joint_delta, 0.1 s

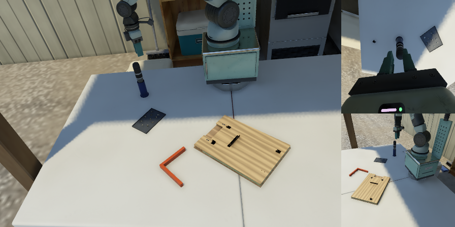R joints 57 25 -30 118 19 41 -37, 59 -433 1013, 1 0 -100, 88 47 1, 27. Camera 1205 -51 1654, -72 -19 -67, -10 98 -16

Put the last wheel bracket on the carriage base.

R547530468493544496557500
